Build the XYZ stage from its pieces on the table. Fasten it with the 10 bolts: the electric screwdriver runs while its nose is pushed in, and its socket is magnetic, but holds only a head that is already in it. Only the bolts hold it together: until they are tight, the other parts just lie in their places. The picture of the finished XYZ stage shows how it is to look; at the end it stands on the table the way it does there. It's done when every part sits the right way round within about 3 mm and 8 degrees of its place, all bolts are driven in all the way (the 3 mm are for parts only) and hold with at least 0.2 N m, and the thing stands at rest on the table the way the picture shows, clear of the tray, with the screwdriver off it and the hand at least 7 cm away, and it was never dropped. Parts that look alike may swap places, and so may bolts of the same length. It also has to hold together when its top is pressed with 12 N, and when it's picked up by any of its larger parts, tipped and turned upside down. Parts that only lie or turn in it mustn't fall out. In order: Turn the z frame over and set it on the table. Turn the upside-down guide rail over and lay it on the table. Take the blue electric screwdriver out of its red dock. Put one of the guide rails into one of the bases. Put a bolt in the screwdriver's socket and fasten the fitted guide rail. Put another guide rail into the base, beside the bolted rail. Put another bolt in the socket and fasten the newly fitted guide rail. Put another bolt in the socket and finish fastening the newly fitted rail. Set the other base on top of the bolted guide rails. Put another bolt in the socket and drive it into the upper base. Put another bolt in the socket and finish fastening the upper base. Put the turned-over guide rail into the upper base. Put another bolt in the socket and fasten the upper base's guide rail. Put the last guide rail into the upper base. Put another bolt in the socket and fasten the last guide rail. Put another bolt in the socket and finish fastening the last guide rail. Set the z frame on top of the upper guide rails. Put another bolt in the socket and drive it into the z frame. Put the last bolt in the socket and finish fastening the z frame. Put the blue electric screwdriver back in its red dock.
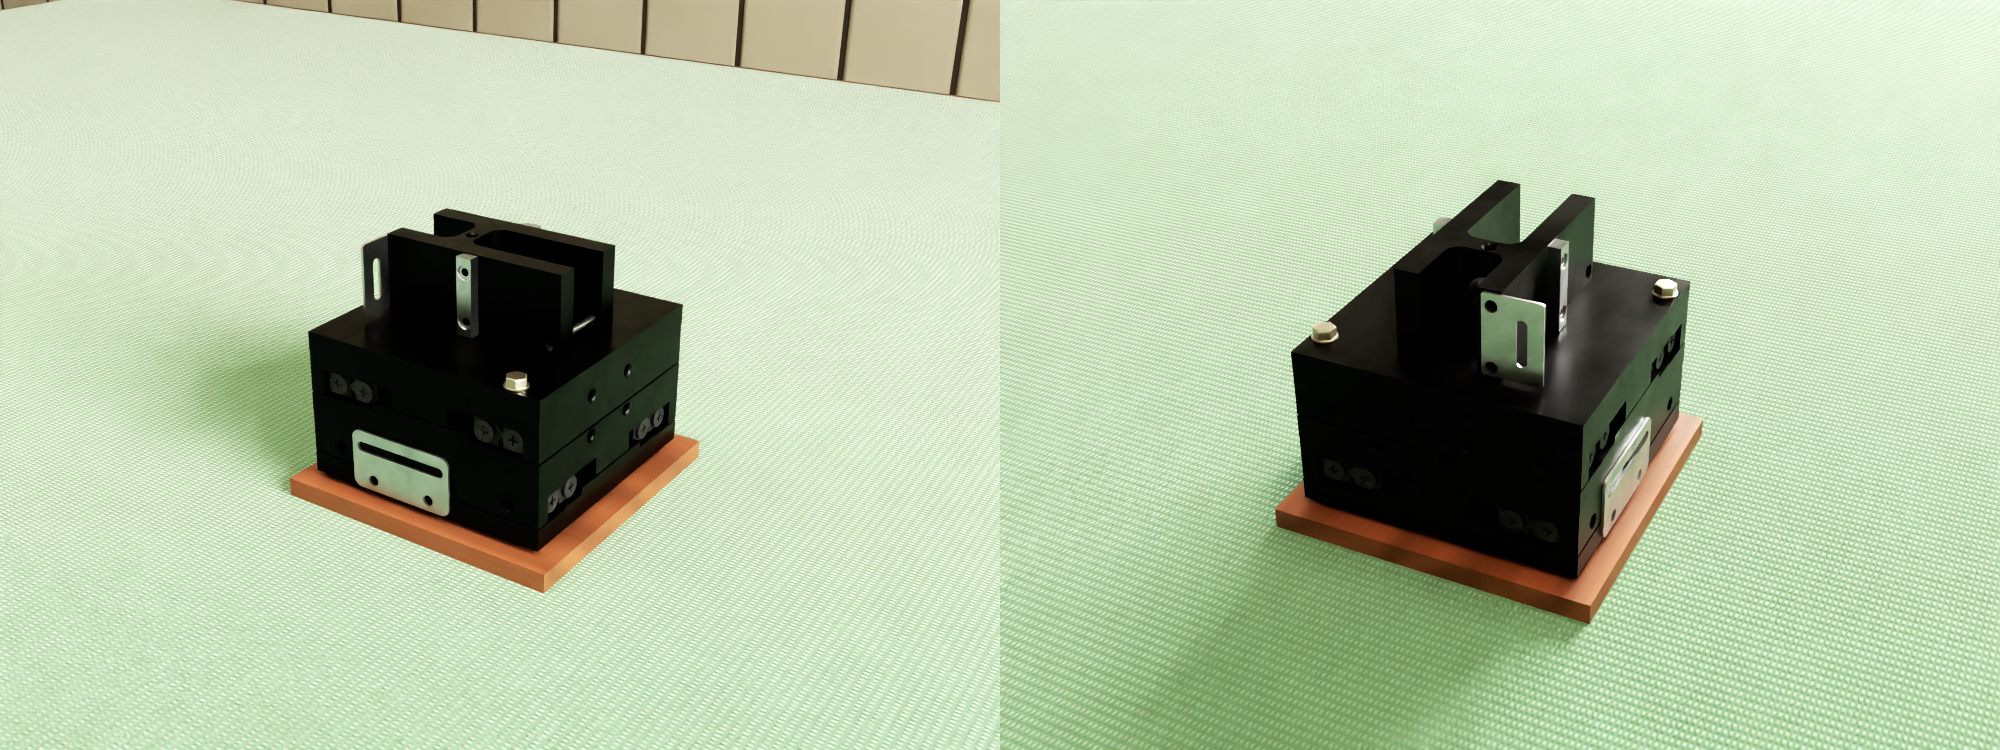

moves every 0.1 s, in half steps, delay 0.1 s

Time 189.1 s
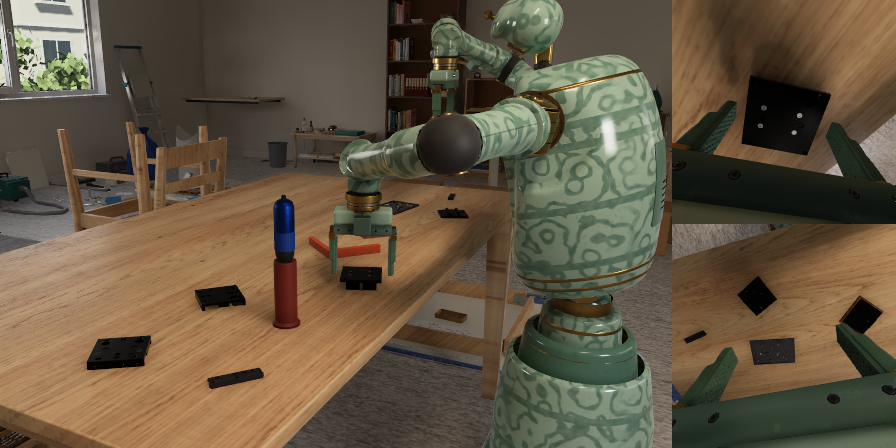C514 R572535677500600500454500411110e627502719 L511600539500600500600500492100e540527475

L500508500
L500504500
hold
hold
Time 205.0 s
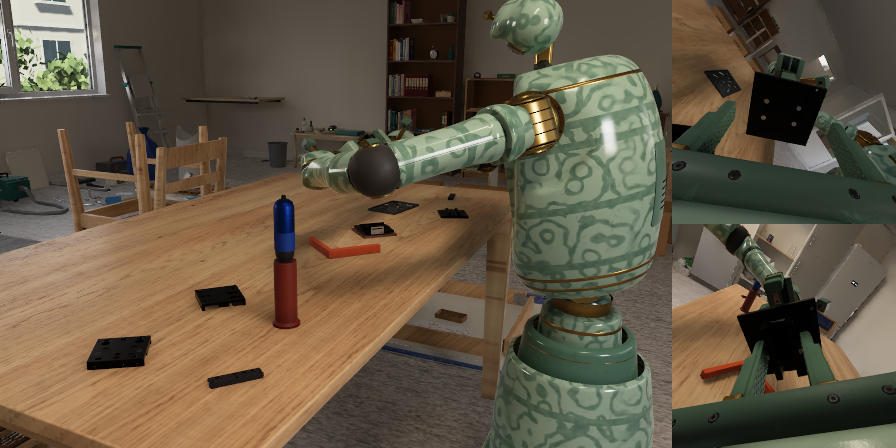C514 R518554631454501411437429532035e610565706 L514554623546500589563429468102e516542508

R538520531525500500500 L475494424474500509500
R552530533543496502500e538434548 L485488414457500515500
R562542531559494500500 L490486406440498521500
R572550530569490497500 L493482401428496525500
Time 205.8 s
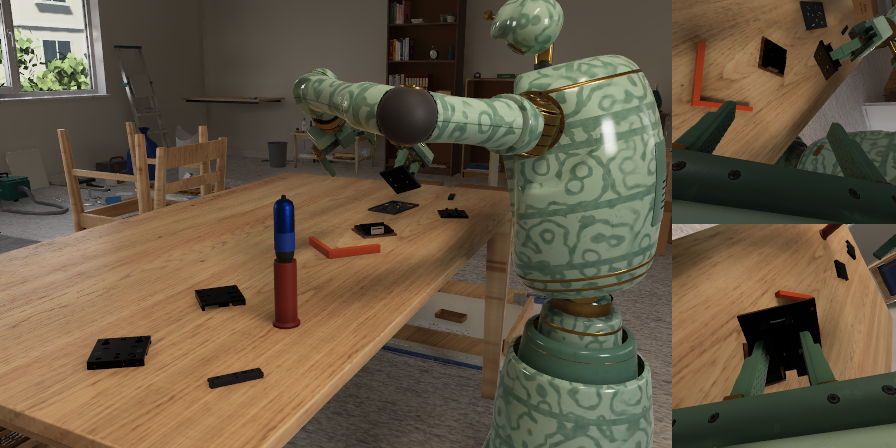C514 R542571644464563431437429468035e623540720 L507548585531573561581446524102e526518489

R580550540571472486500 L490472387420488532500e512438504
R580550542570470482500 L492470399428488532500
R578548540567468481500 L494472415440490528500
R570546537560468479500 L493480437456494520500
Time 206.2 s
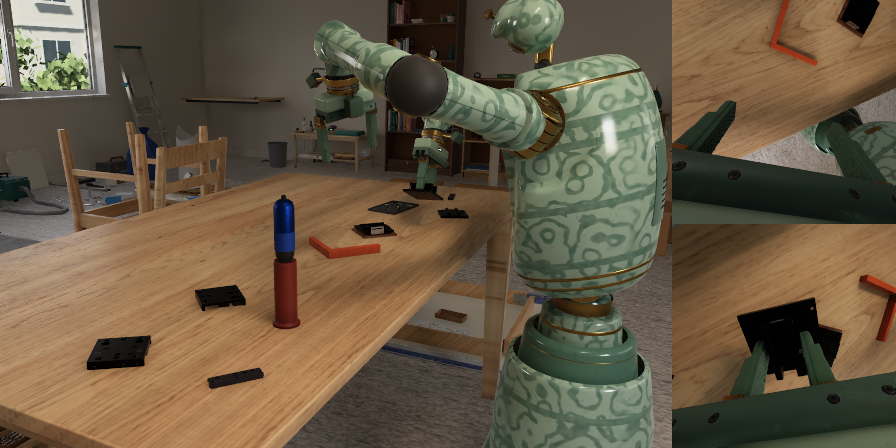C514 R559582652482592465443462427035e622528721 L505543563508598518585484550102e529507488

R562544531552472480500 L494486460470496513500
R548546523538478482500 L497492480483498506500
R535550515525486487500 L499496492
R520548508513492493500
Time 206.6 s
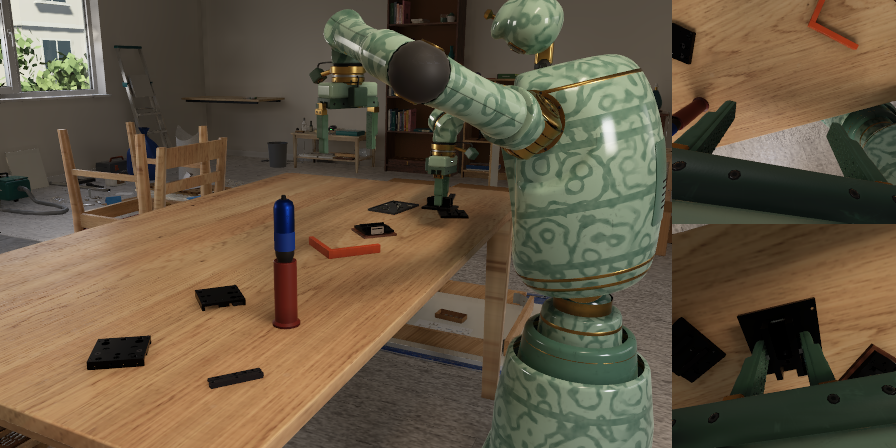C514 R570592659498600495455495411035e614522718 L504540555500600501584500554102e530502489

R508546504506496498500
R502536499
R502528499
R500518500
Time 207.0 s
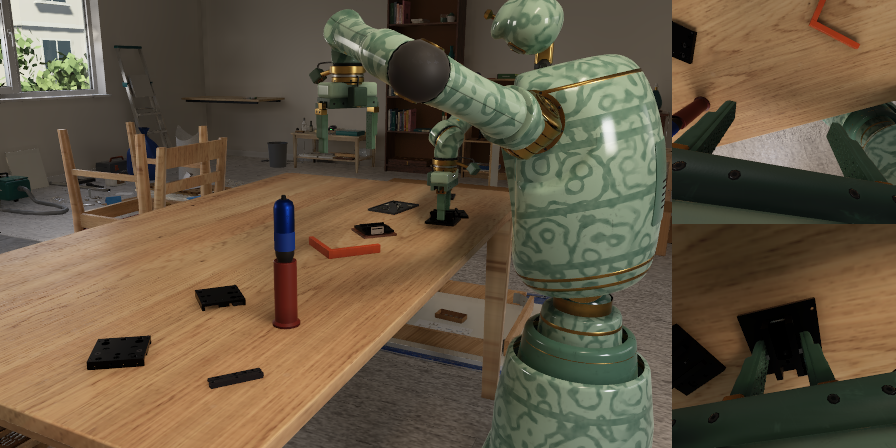C514 R572601659500600499458500409035e611526717 L504540555500600500584500554102e530501490

R499512498
R499506498
R501502497
R502500499
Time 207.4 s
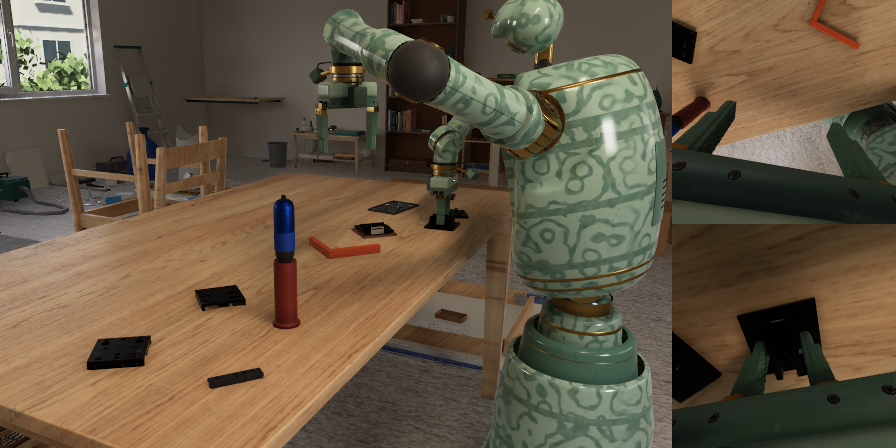C514 R571604659500600500457500410035e610528717 L504540555500600500584500554102e530501490

R502500499500500500518
hold
hold
hold
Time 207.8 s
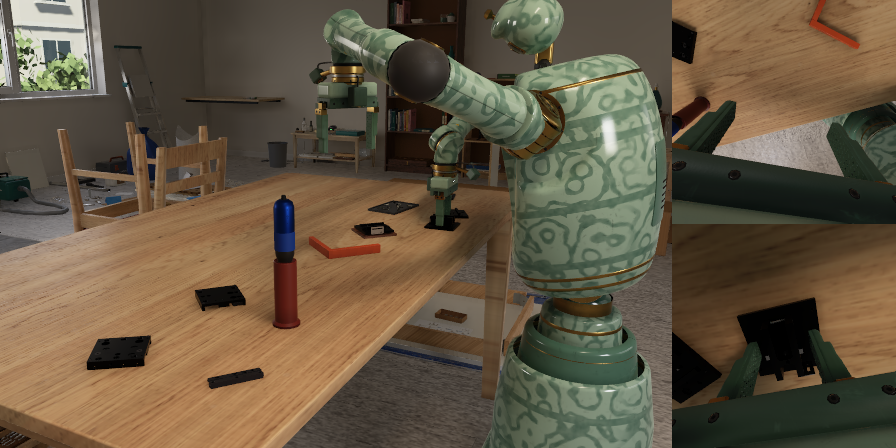C514 R571604659500600500457500410053e610528717 L504540555500600500584500554102e530501490

hold
R500496500
R500492500
R500482500
R502470499
R500456500
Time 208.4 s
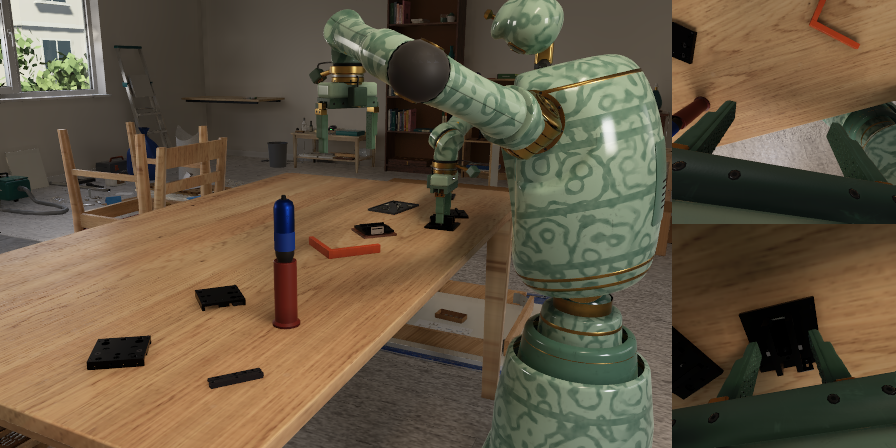C514 R571601659500600500457500410053e610527717 L504540555500600500584500554102e530501490

R500446500
R500440500
R504442499
R502454499
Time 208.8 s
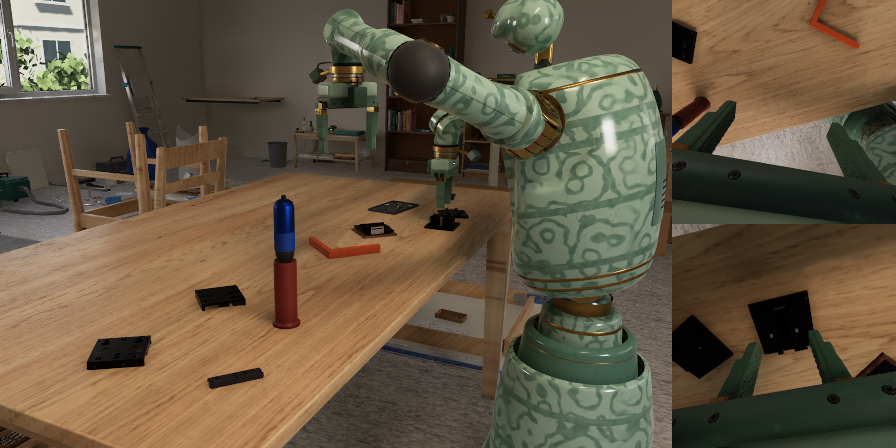C514 R571590659499600500457499410053e612521717 L504540555500600500584500554102e530501490

R500470500
R500486500
hold
hold
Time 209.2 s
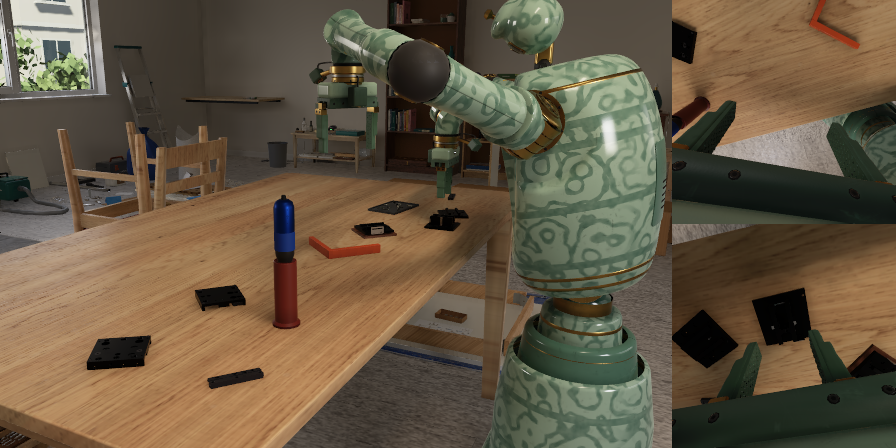C514 R572585659500600500457500410053e613517717 L504540555500600500584500554102e530501490

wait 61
L501500497501496502497
L504500494501488502500
L507500489500476500492
L509500482500462500500
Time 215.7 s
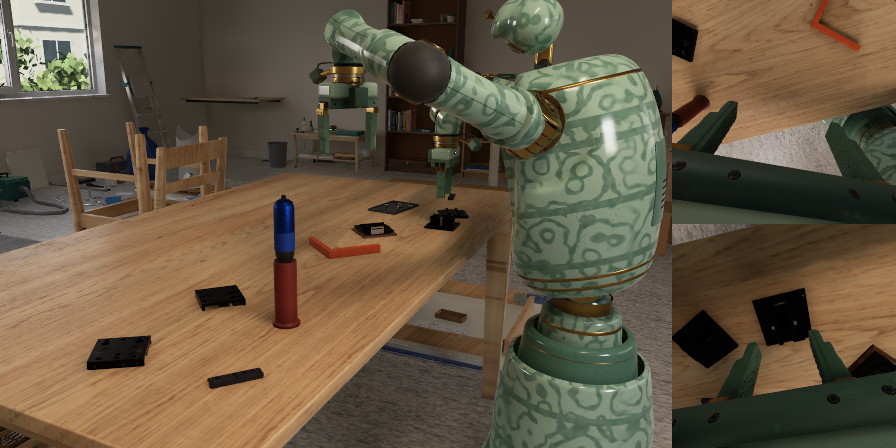C514 R572585659500600500457500410053e613517717 L504540555499600500582500557099e530502489

L510500475500444500488
L512500468500430500500
L513500464500420500488
L515500463500416500500
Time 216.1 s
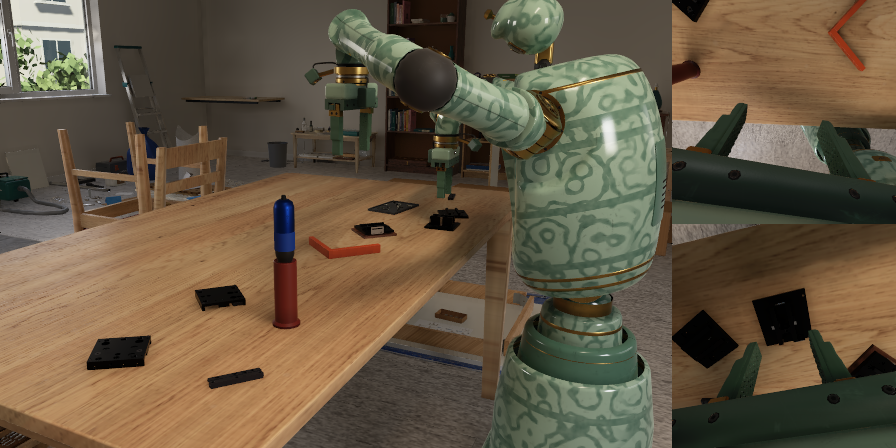C514 R572585659500600500457500410053e613517717 L506541550499600500555500583079e532505485

L515500463499416498488
L515502465497418499500
L514502468498424501492
L512500473498436501500
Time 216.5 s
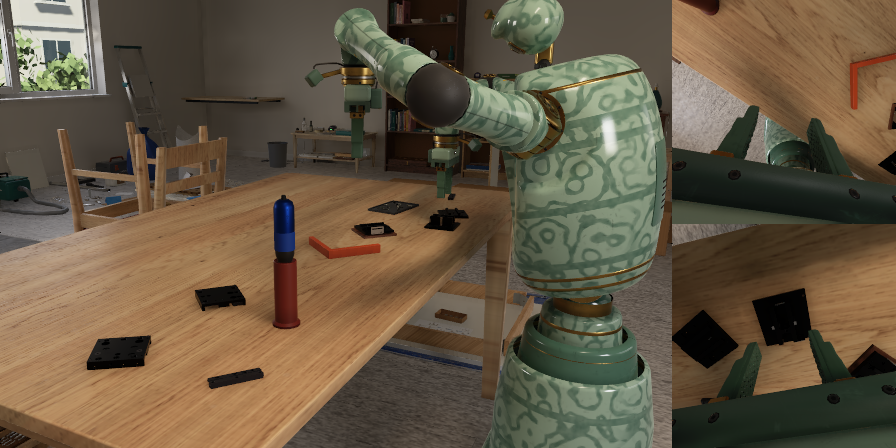C514 R572585659500600500457500410053e613517717 L509541542500600500498500600055e536511480

L509500478500452500500
L505500485500468500500
L504500492499482498500
hold
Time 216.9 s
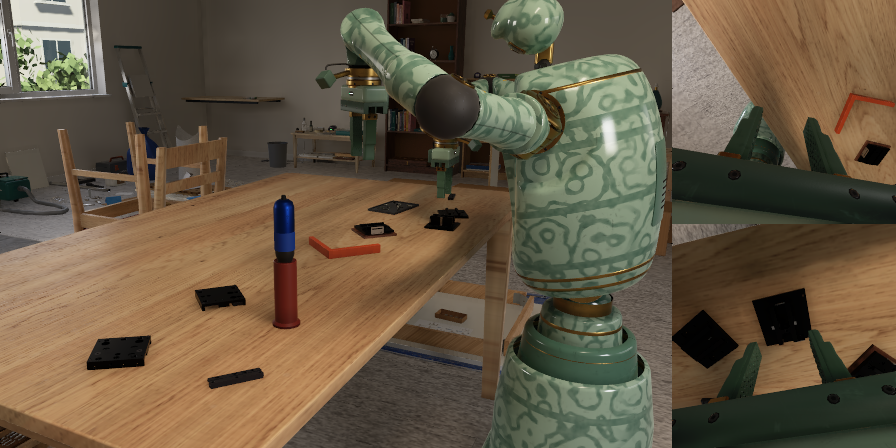C514 R572585659500600500457500410053e613517718 L511541538499600500462499592047e539514477

L502500499500498500503
hold
L502500499500500500494
hold
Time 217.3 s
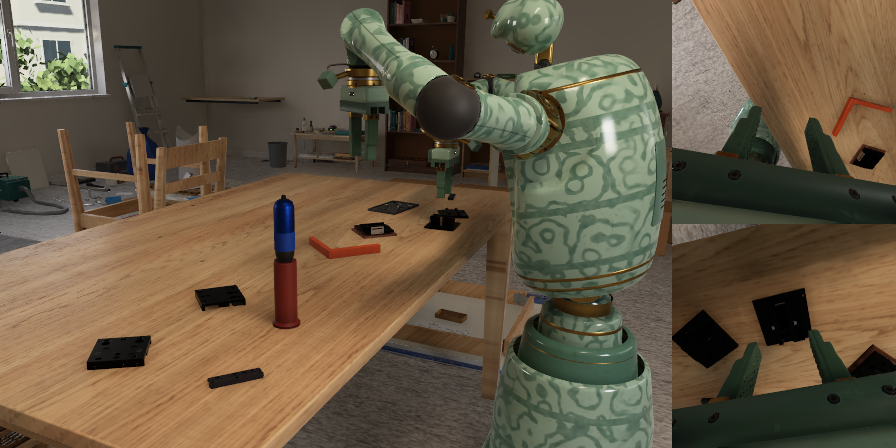C514 R572585659500600500457500410053e613517717 L511541537499600500458499591050e539514477

hold
hold
L500498500
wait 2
B500503500
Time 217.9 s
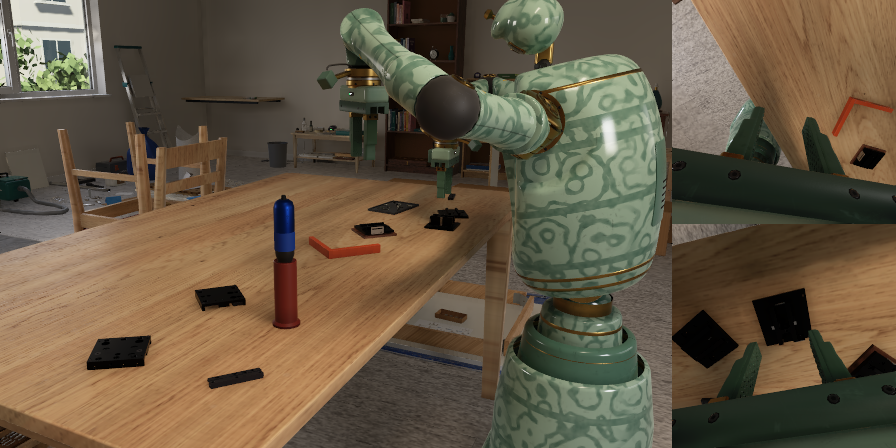C514 R572585659500600500457500410053e613517717 L511541537500600500459500591044e539514477

B500509500
R499498498 B500516500
B500523500
B500531500
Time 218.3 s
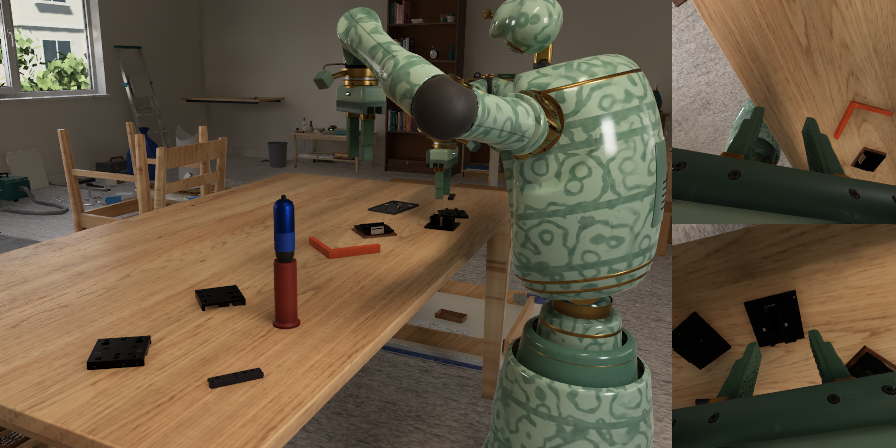C514 R569585655500600500457500410053e611517714 L509541533500600500459500591044e537514474

B500538500
B500544500
B500549500
B500553501
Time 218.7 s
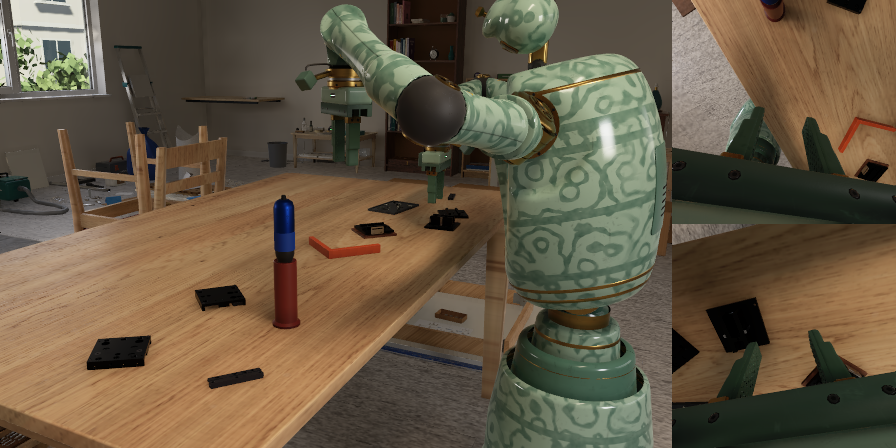C514 R562585641500600500457500410053e604517701 L501541519500600500459500591044e531514460

B500557501
B500560500
B500562500
B500563500
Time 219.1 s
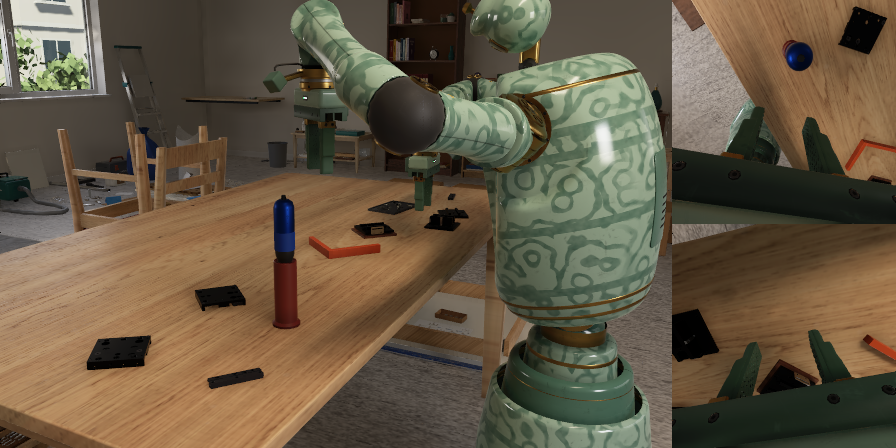C514 R551585619500600500457500409053e593517680 L490541497500600500458500591044e520514439

B500563501
B500562500
B500560500
B500556500
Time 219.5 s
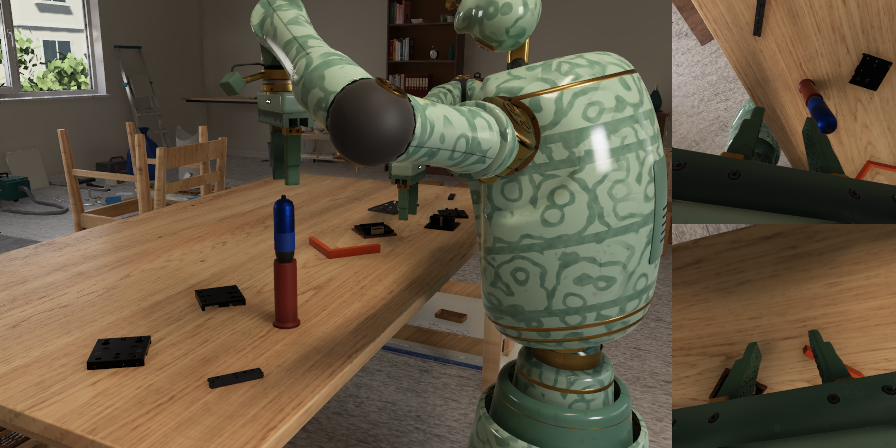C514 R539585596500600500458500409053e581517657 L478541474500600500458500591044e508514416

B500553501
B500549501
B500543500
B500538500
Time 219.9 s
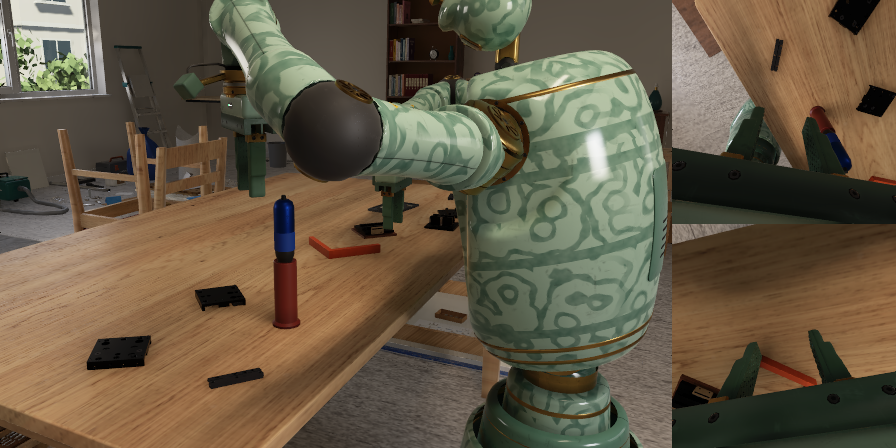C514 R528585576500600500458500409053e571517637 L468541454500600500458500591044e498514396

B500531500
B500524500
B500516500
B500508500
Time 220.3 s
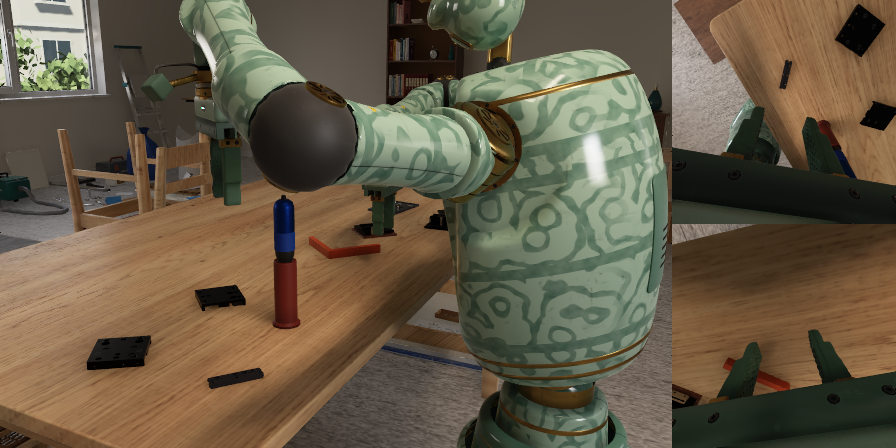C514 R523585566500600500458500409053e564517625 L463542443500600500458500591044e492514384

hold
hold
hold
hold
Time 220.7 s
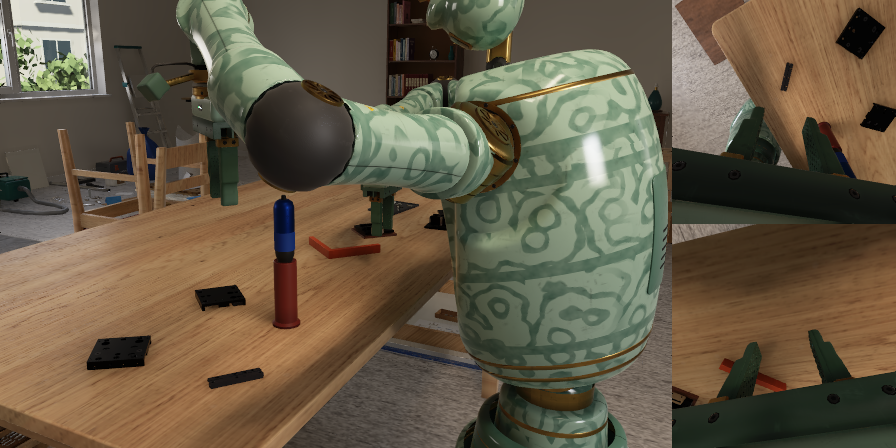C514 R523585565500600500458500409053e564517623 L462541443500600500458500591044e491514382

hold
hold
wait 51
L502506499
L503516501
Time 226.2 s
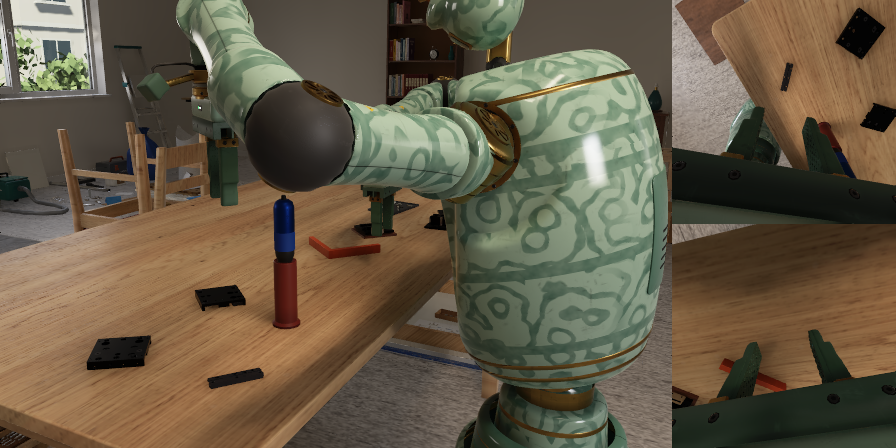C514 R523585565500600500458500409053e564517623 L462541443500600500458500591044e491514382

L501536504
L501556504500500500503
L501574504
L502584506501500502494
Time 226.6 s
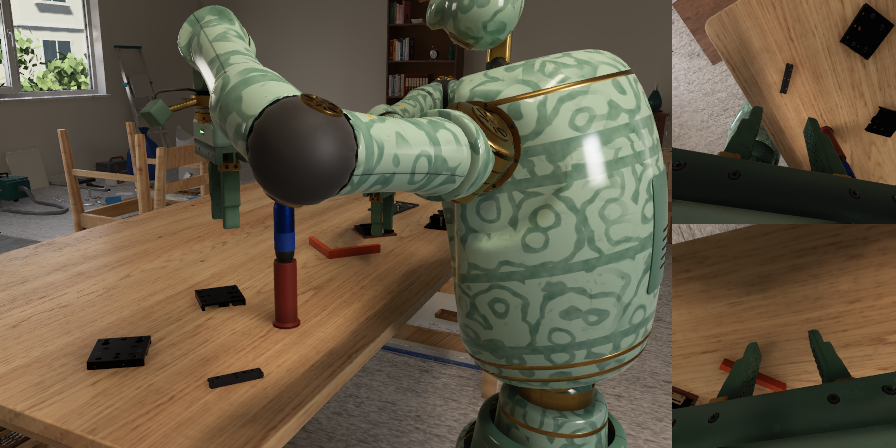C514 R523585565500600500458500409053e564517623 L463551443500600500458500591047e491517381

L504590505
L504592505500500500493
L504596505
L504594505
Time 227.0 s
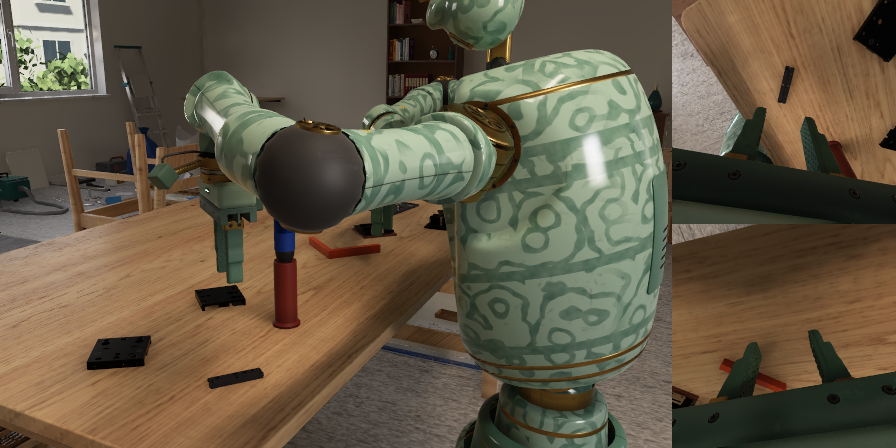C514 R523585565500600500458500409053e564517623 L463570445500600500458500591040e493522380

L504592505
L504586505
L504582505
L501574504501500502503
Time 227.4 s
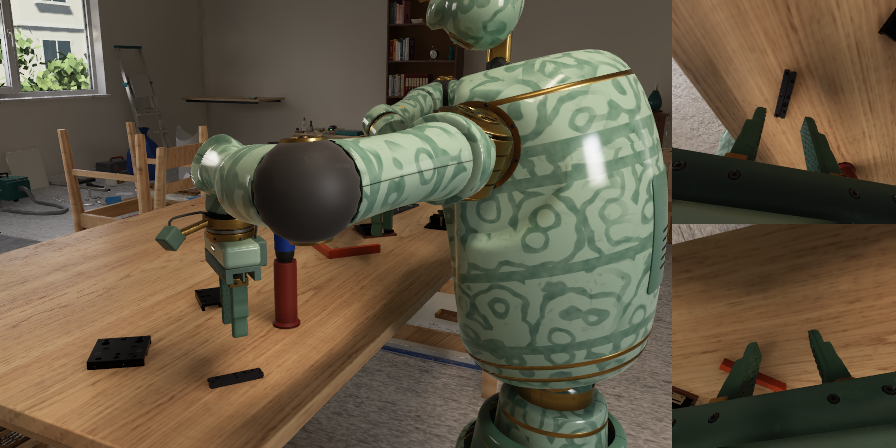C514 R523585565500600500458500409053e564517623 L464589446500600500458500591040e492525380

L501564502
L500552500501500502495
L498538501
L500530500
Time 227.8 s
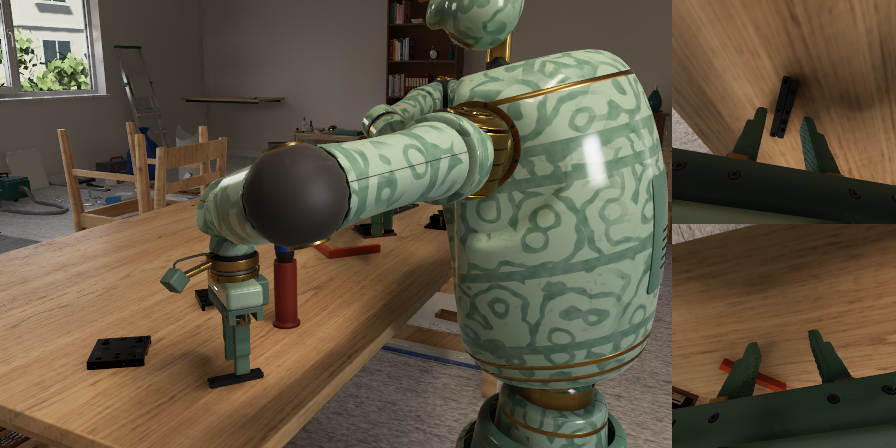C514 R523585565500600500458500409053e564517623 L464602446500600500458500591038e490527382

L499520498
L499510498
L500502500
hold
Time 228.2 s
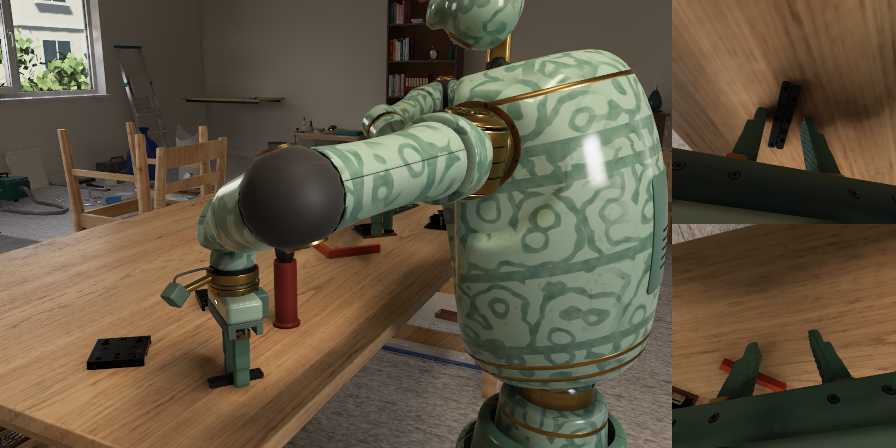C514 R523585565500600500458500409053e564517623 L463606446499600500458500591038e489527383

hold
L500498500500500500462
hold
hold
hold
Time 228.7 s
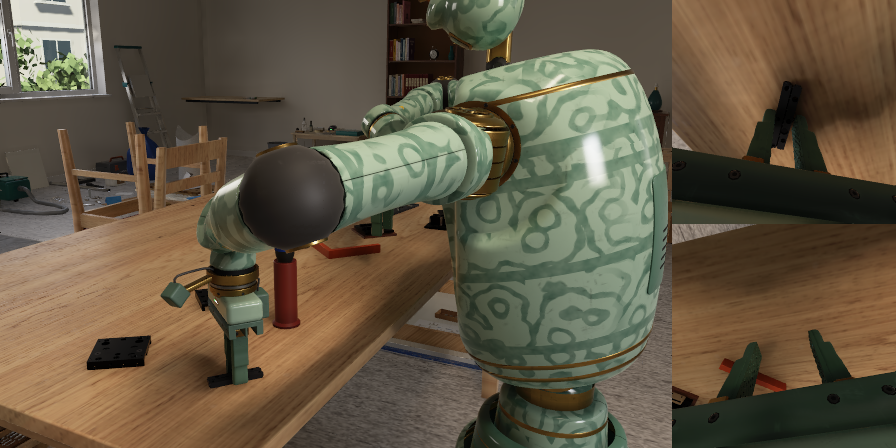C514 R523585565500600500458500409053e564517623 L463606446499600500458500591017e489527383

hold
hold
hold
hold
hold
hold
hold
hold
hold
hold
hold
hold
hold
hold
L502500499
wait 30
L500496500
L500492500
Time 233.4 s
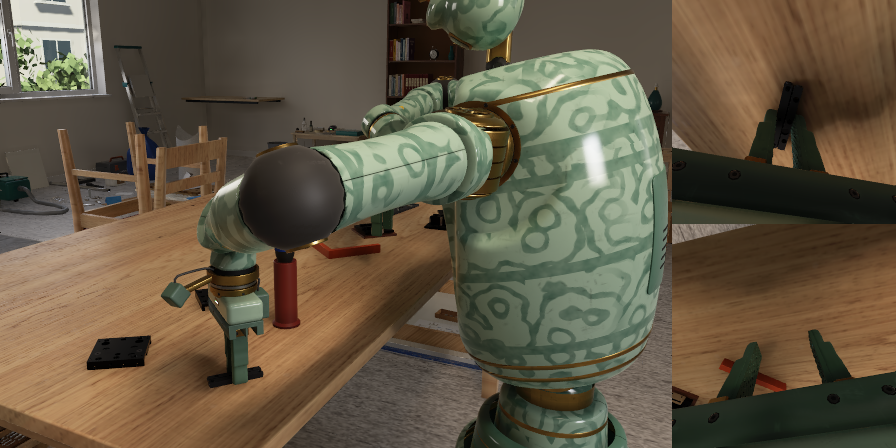C514 R523585565500600500458500409053e564517623 L463606446499600500458500591018e489527383

L500480500
L501466497
L501448497
L500436500502502499500
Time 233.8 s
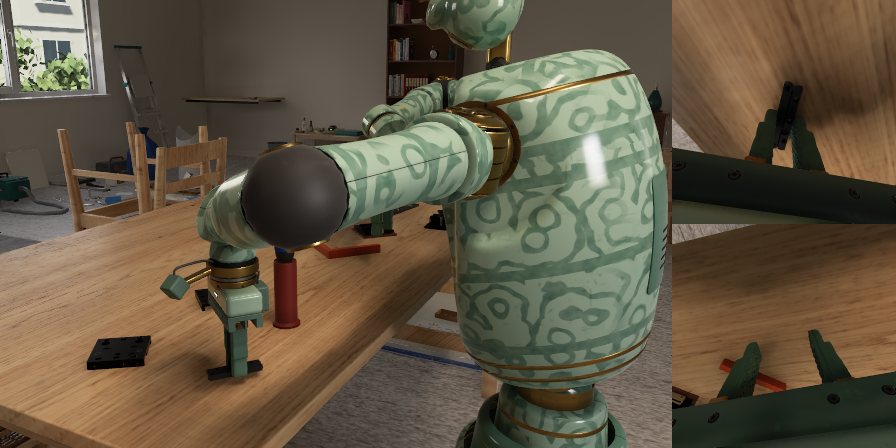C514 R523585565500600500458500409053e564517623 L463602446499600500458500591018e490527382

L501428510506506498500
L501426521511512494500
L506426540520524491500
L508424559530534487500
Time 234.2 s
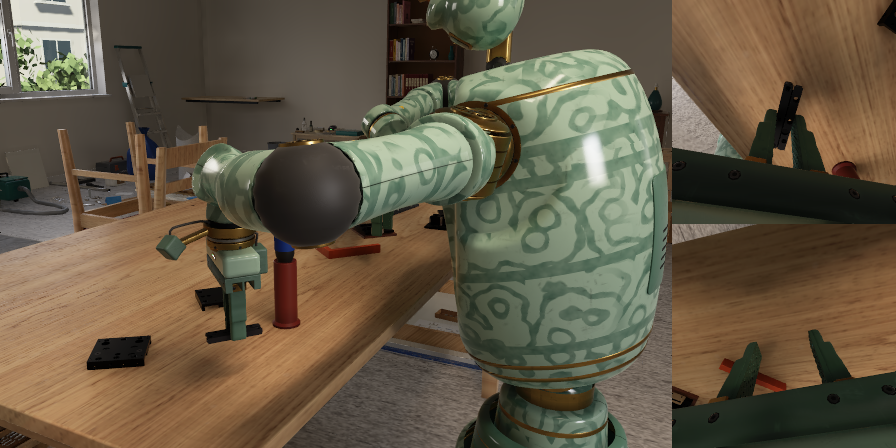C514 R523585565500600500458500409053e564517623 L464588448501600504462496592018e492526380

L509424575538542489500
R500498500500500500505 L510426583545548490500e484480514
R495492498495504504500 L510426588550548493500
R488482496486508507503 L508424590554548496500
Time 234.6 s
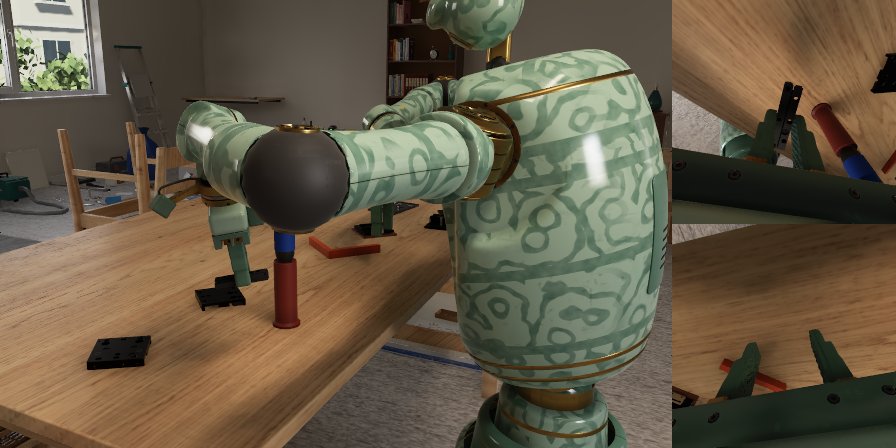C514 R523585565500600500458500409058e564517623 L465572462513596527489475596018e489522382

R475468494472516512500 L508424588557546499500
R460452495459522516509 L507420587558542503500e481486519
R449434493444530522500e574534523 L507418587560540507500
R442420491431536522509 L508420584561536510500e476490523
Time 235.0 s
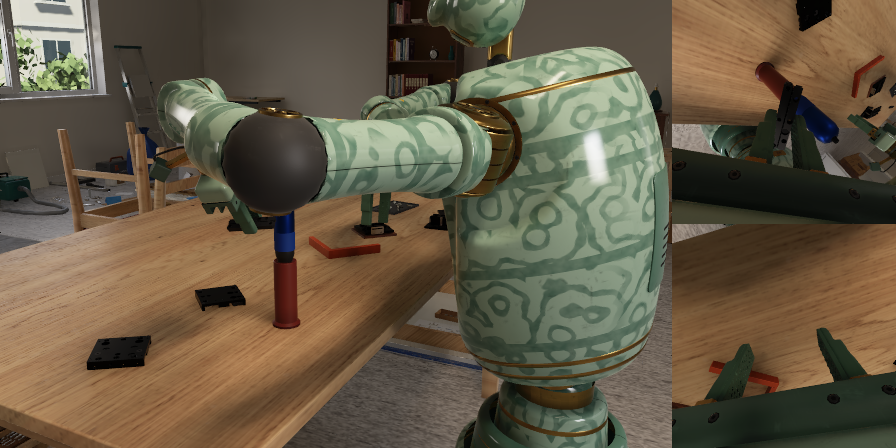C514 R517578564491598482449480416070e572519626 L467556481528579554519440578018e485519387

R433414492422536519500 L507428587563534512500
R430404493419534518509 L504426590565530515500
R433402492417530512500 L505440592565526517500
R434402494416526508508 L504454596565522517500
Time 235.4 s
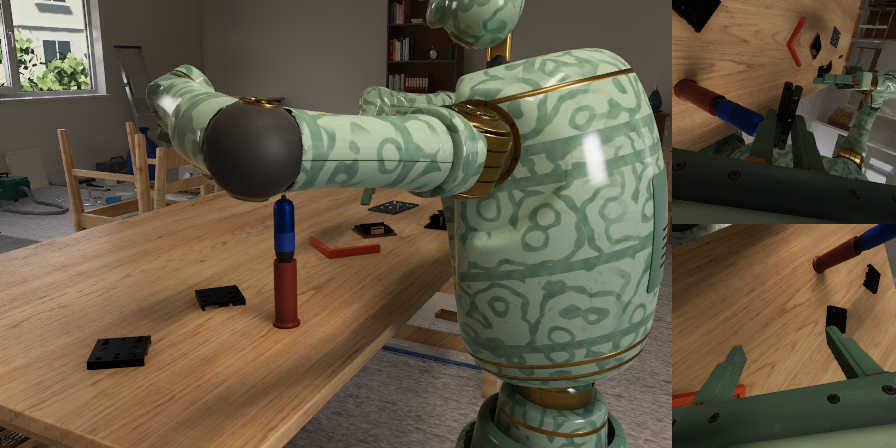C514 R504561562470575441438438453088e584527629 L468541499538554575541417539018e479518393

R433404496415522506500 L501470606566518519500
R435404497415518505505 L500482608567512521500e456548567
R440416492425512503500e469550490 L500488597562508519500
R446434485439506502500 L501492580553504517500
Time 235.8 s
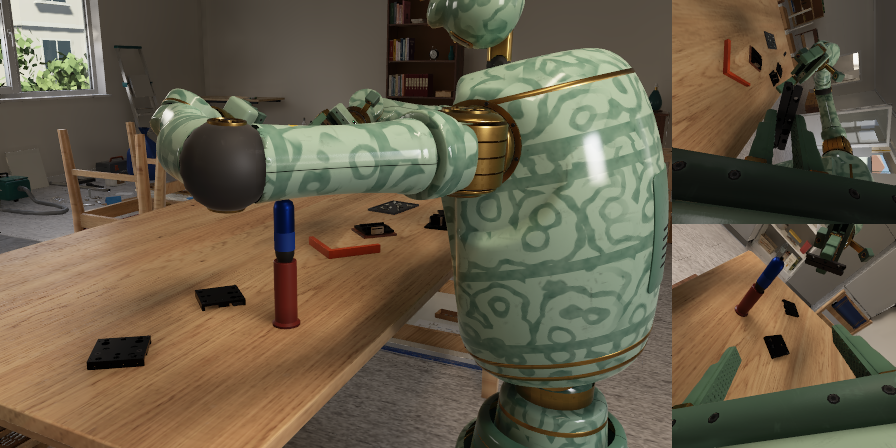C514 R491541561456530415436423506101e583536628 L469533520545522586555417492018e470525405

R455452469460502501500 L501494557538500512500
R466474457475502500500 L503498537526498508500
R475488452 L502498518
R480498456496500501504
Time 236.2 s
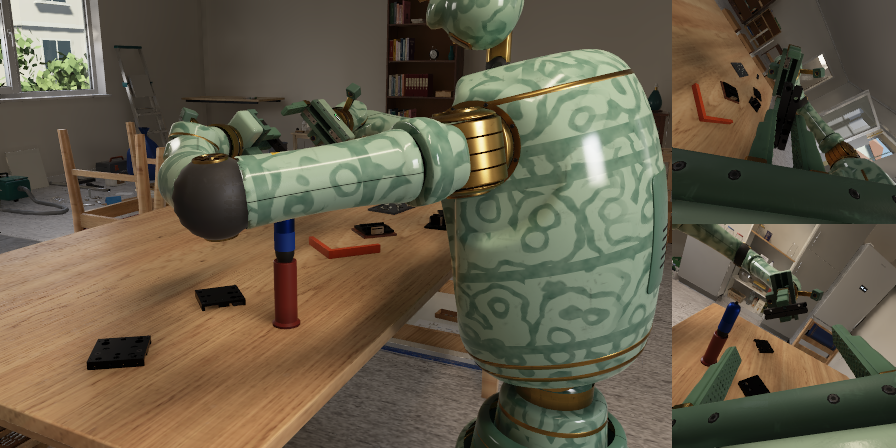C514 R481531556453502412437429532101e574543625 L469532533546501589562428468018e466535415

R485500469
R491502480
R497500491
R501498496
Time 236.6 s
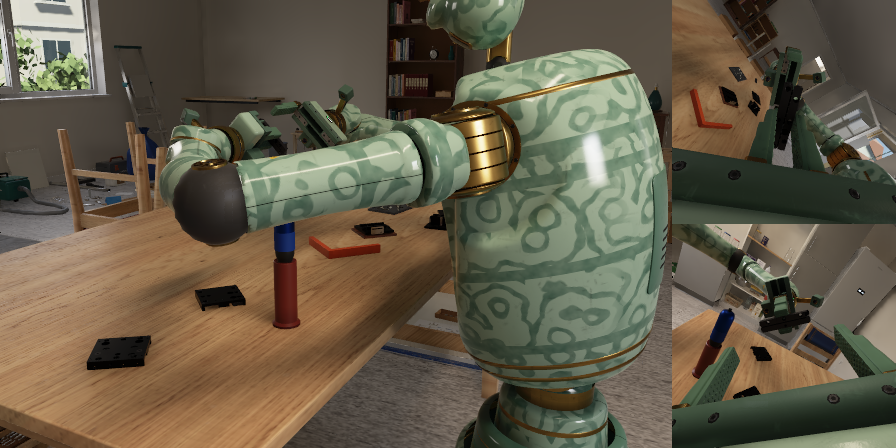C514 R477531549453501412437430533105e569545623 L469532534546500589563429468018e466536416

hold
hold
R502500499500500500503
hold
R500498500500500500494
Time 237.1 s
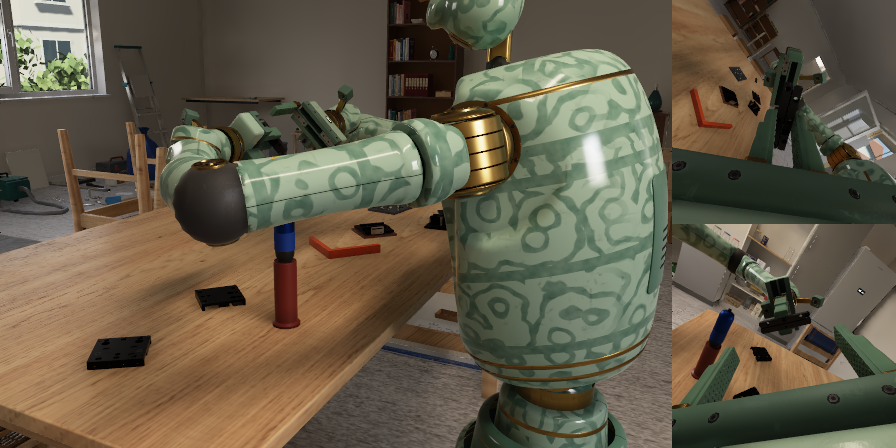C514 R477531548453501412437430533109e569545623 L469532534546500589563429468018e466536416

R500498500
hold
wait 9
R501498497
R499498492
